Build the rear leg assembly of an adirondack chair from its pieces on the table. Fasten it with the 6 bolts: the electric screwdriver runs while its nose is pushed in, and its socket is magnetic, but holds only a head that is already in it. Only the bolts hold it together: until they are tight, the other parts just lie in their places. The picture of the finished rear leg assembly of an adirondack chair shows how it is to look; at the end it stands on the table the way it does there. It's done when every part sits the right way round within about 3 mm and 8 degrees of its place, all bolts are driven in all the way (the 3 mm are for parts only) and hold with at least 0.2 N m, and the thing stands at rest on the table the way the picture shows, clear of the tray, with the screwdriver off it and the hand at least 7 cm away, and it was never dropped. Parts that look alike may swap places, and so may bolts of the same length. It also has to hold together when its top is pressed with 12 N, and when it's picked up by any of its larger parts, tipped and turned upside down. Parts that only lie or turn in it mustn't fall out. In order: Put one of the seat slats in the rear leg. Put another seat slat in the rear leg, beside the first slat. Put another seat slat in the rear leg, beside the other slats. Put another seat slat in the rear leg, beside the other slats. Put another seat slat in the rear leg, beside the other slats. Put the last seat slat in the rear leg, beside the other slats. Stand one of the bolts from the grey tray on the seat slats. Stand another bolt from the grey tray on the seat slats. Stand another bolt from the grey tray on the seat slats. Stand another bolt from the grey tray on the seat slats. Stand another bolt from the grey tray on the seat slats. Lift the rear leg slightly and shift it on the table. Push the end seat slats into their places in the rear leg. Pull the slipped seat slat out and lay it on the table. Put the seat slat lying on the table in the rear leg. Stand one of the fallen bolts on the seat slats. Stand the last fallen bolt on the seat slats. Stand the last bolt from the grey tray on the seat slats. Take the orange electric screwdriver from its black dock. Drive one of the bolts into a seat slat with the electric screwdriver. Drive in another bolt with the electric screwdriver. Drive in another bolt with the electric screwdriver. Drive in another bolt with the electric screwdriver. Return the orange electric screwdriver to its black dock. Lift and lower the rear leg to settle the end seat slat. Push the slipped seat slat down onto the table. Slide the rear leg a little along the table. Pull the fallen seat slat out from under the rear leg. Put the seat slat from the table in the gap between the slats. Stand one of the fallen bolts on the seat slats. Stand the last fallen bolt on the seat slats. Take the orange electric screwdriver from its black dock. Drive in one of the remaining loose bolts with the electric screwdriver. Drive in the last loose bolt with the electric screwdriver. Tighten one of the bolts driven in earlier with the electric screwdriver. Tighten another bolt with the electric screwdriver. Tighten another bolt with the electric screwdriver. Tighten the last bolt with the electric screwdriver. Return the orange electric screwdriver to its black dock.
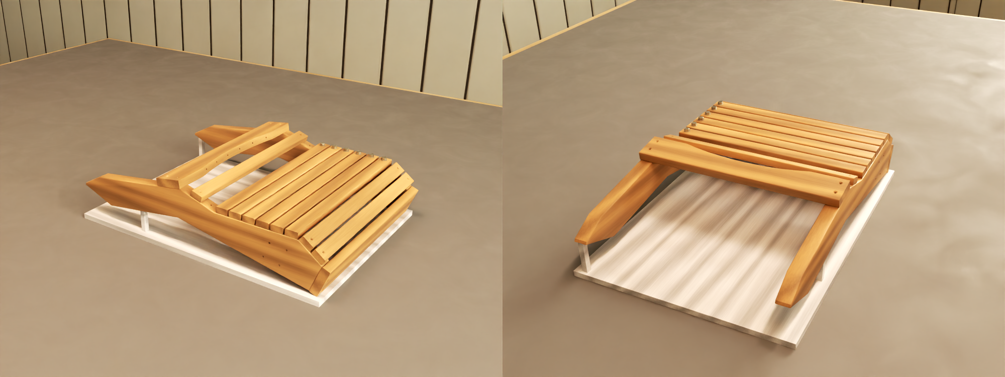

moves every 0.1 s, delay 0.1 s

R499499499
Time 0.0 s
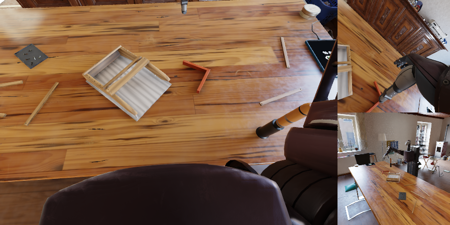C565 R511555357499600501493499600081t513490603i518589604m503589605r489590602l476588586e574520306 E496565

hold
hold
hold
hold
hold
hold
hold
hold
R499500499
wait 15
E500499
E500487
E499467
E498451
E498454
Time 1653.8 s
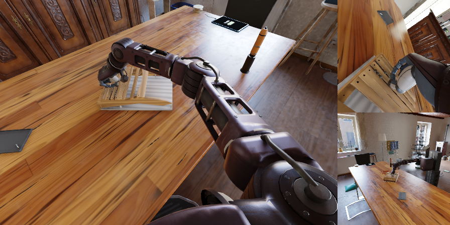C554 R443608364498598520400499495000t515534590i517545591m506537556r492535551l482534546e523567326 E476553

R501504499500504500500
R501503499500503499500
hold
R499500499500501500500
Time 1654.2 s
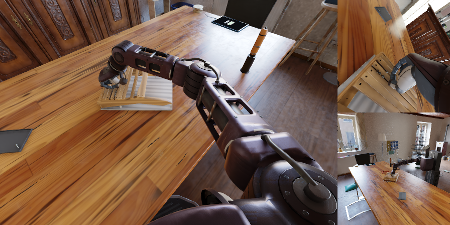C554 R444610364499598520400499500000t515534590i517545591m506537556r492535551l482534546e524568326 E476553

hold
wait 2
Rt500501499i500499499
Rt500501500i500499500
Rt500498500i500502500
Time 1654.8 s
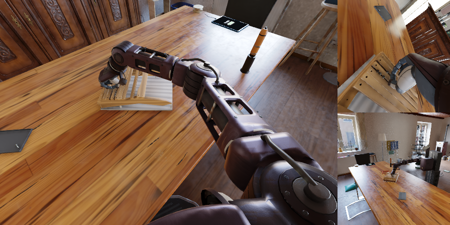C554 R444610364499598520400499501000t515534590i517545591m506537556r492535551l482534546e524568325 E476553

Rt500496500i500504500
Rt500493500i500507500m500500501r500500501l500500501
Ri499506500m500499503r500499502l500499502
Rm499499504r500499503l501499502
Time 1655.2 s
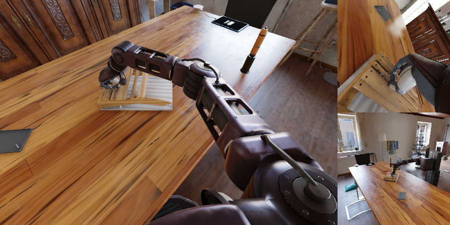C554 R444610364499598520400499501000t515531590i516549591m506537557r492535551l482534546e524568325 E476553

Rt499498500m499500504l501499502
R500498498i499500500r500500502
R500497498m500500502r500500502l500500501
R500494500498500500500l500500501
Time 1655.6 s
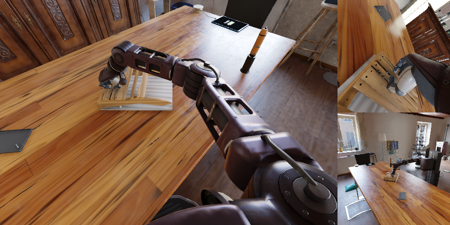C554 R444610364499598519400499501005t515527590i515552591m505537561r492534554l482532549e524568325 E476553

R500492504494500500500
R500491508490500500500
R499491511486500500500
R499491510485500500500
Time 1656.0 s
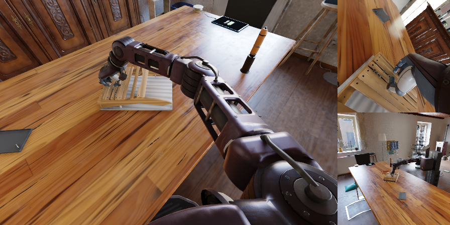C554 R444608365499599512400499501006t514526590i515552591m505536562r492534555l482532549e521567325 E476553

R499493507487500500500
R499495503493500500500
R499497500497500500500
R500499499
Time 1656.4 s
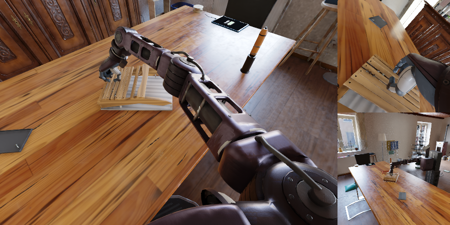C554 R444605368499600495400499501006t514526590i515552591m505536562r492534556l482532549e510562323 E476553

hold
hold
hold
hold
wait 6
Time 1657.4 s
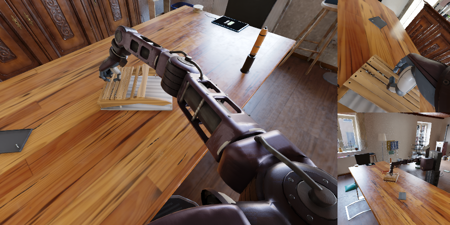C554 R444605368499600495400499501006t514526590i515552591m505536562r492534556l482532549e510562323 E476553

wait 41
R499498499
R500493499
R500486499
R501477499
R500472498
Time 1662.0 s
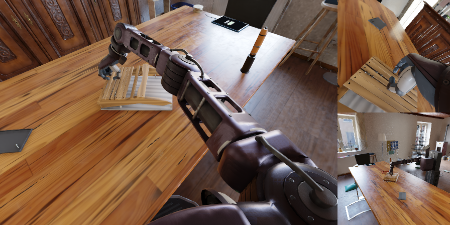C554 R444602369499600495400499501006t514526590i515552591m505536562r492534556l482532549e510561323 E476553

R500477498
R499484498
hold
hold
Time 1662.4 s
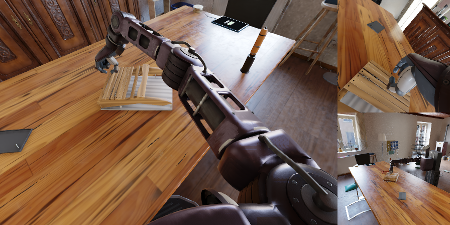C554 R444594368499600495400499501006t514526590i515552591m505536562r492534556l482532549e510557324 E476553

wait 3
B500500502
B501500510
B503500521
B505500532
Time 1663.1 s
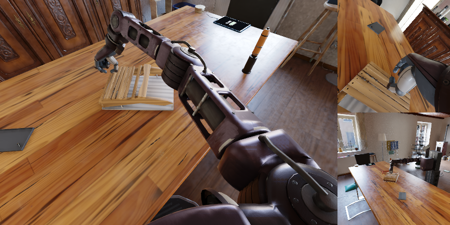C554 R444594368499600495400499501006t514526590i515552591m505536562r492534556l482532549e511557324 E476553

B507500542
B508500552
B509500562
B510500568
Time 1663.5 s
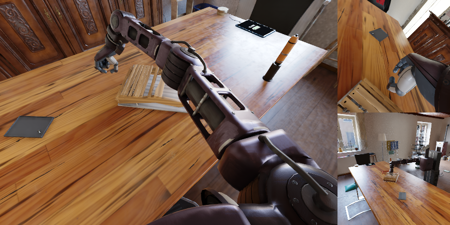C554 R444594368499600495400499501006t514526590i515552591m505536562r492534556l482532549e512557323 E476553

B511501575
B511501578
B512501582
B512500584
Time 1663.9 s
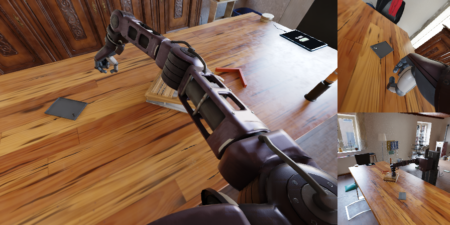C554 R444594368499600495400499501006t514526590i515552591m505536562r492534556l482532549e513557323 E476553

B512500584
B512500581
B512501579
B511501575
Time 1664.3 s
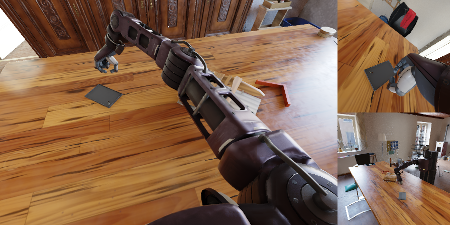C554 R444594368499600495400499501006t514526590i515552591m505536562r492534556l482532549e513557323 E476553

B510501568
B509500560
B507500551
B506500542
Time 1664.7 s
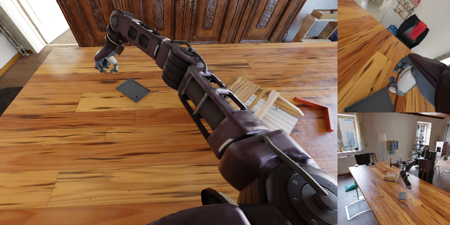C554 R444594368499600495400499501006t514526590i515552591m505536562r492534556l482532549e513557323 E476553

B505500532
B503500521
B501500509
hold
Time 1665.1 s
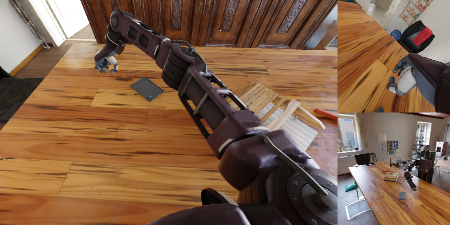C554 R444594368499600495400499501006t514526590i515552591m505536562r492534556l482532549e511557323 E476553

hold
hold
hold
hold
hold
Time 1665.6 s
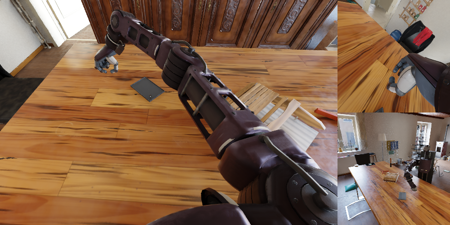C554 R444594368499600495400499501006t514526590i515552591m505536562r492534556l482532549e510557324 E476553

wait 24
R501500499
R504502499
R512506500499501499500
R521510501497502499500
R532515502496503499500
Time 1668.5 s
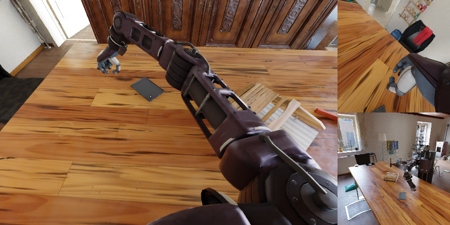C554 R447596369500600494400500502006t514526590i515552591m505536562r492534556l482532549e513558324 E476553

R539519502495503499500
R543522503494503498500
R544523504494504498500e535509503
R545522504494504498500
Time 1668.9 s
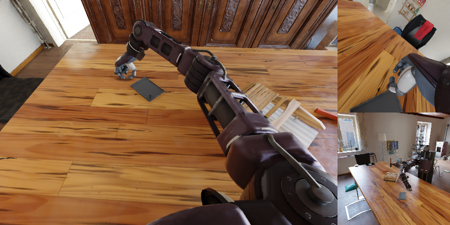C554 R462603370501599487400502506006t514526590i515552591m505536562r492534556l482532549e525564327 E476553

R545522503494504498500
R539522501495503498500
R531523500496502498500
R520524500
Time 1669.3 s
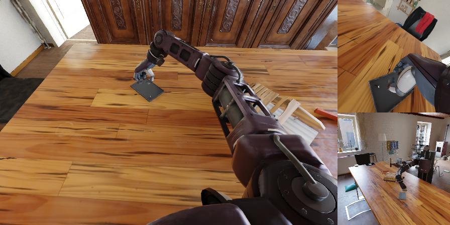C554 R478612371502598480401504511006t514526590i515552591m505536562r492534556l482532549e538568327 E476553

R511523500498501499500
R503520499
R500514499500500500500
R499508499
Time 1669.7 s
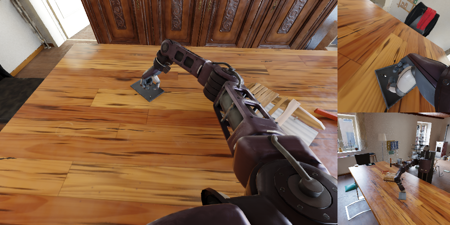C554 R482621371503597478401506512006t514526590i515552591m505536562r492534556l482532549e539572325 E476553

R500503500
hold
hold
R499499499
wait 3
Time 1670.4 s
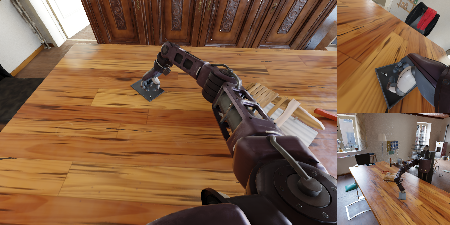C554 R482623371503598478401506512006t514526590i515552591m505536562r492534556l482532549e539573325 E476553

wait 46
R499500498500501500500
R499501497500504500500
R499503494500508500500
R498505489500513500500e525504497
R497507487500515500500
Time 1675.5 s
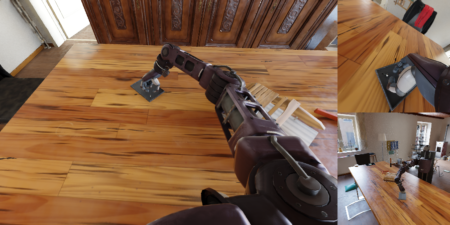C554 R482624370501597478402506519006t514526590i515552591m505536562r492534556l482532549e541574325 E476553

R498508488500512500500
R498507492500507500500
R498505496
R499503499
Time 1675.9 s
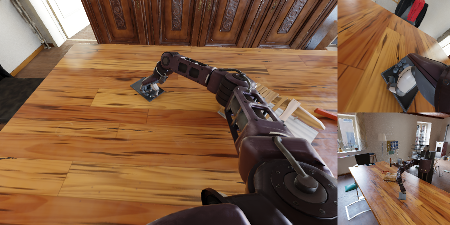C554 R481626366498598478406506532006t514526590i515552591m505536562r492534556l482532549e549575324 E476553

hold
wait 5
R500500499
R500501499
R500502499
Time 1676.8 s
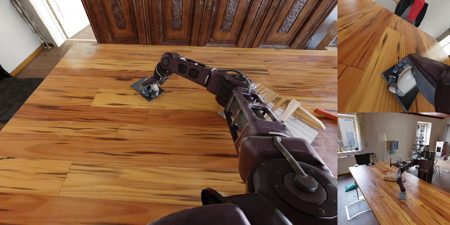C554 R481627367498597478406506532006t514526590i515552591m505536562r492534556l482532549e549576323 E476553

hold
R499501499
R499501499
R500502499
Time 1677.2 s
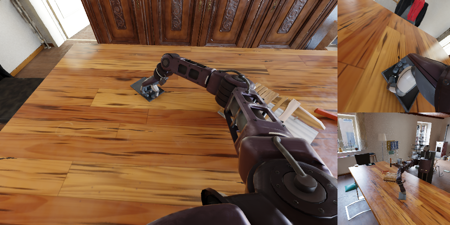C554 R481628367498597478406506533006t514526590i515552591m505536562r492534556l482532549e548576323 E476553

R500499499
Ri500501501
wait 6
R500500499
R500501499i500499500
Rt500502499i500497499r500500499l500501500
Rt501505498i501495498m500500497r500500497l500501498
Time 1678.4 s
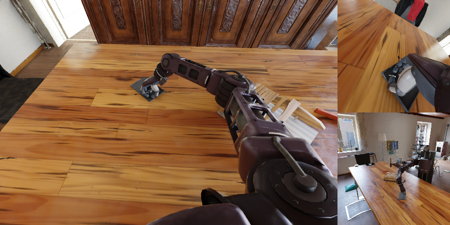C554 R481628367498598478406506532005t514527590i515552591m505536562r492534556l482532549e548576323 E476553

Rl501500498
Rl501500498
Rt500502500i500498500m500500497r500500498l501500498
Rt500502500i500498500r500500498l500500498
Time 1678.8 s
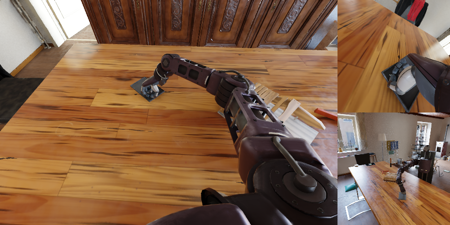C554 R481628367498597478406506533000t515531588i516548590m505536559r492534553l483533547e548577323 E476553

Rt500502500i500498500m500500497r500500498l500500498
Rt500503500i500498500m500500497r500500498l500500498
Ri500498500r500500498
Rt500503500i500498500m500500498r500500498l500501498
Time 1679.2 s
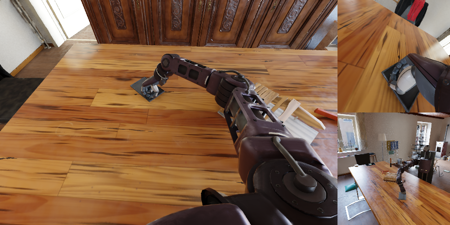C554 R481628367498597478406506532000t515534589i516546590m505536555r492534550l482533545e548576323 E476553

Rt500499501i500500501m500501498r500501498
Rm500501501r500501500l500501500
Rm500500503r500501502l500500502
Rm500500504r500500503l500500503
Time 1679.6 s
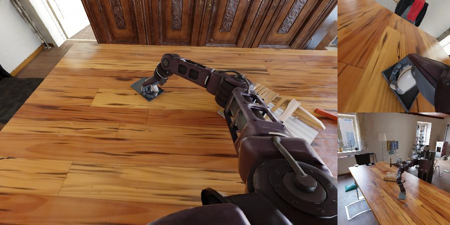C554 R481628367498597478406506533000t515533589i516545591m505537554r492534549l482534544e548576323 E476553

Rt500502499i500498499m500500503
Rt500504499i500497499m500501500r499500500l501500500
Rt500503499m500500498r499501498l500500498
R499500499t500503499
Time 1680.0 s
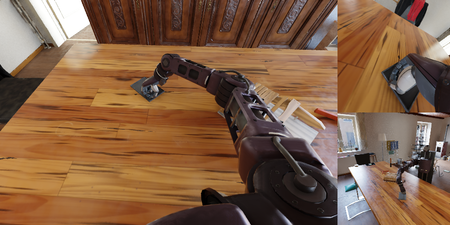C554 R481628367498597478406506533000t515534589i516545591m505537557r492534551l482534546e548576323 E476553

Rt500504498i500496498m500500498r500501498
Rm500500498r500501498l500501499
Rl500501499
Ri501497498m500501498
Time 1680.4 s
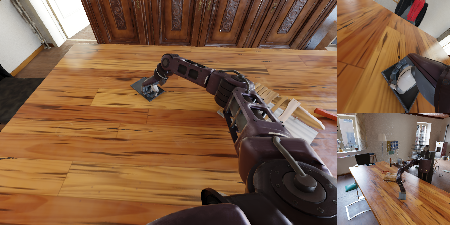C554 R481628367498597478406506533000t515534590i516545591m505537554r491536548l482535544e548576323 E476553

Rr500500499
Rl500500499
hold
hold
hold
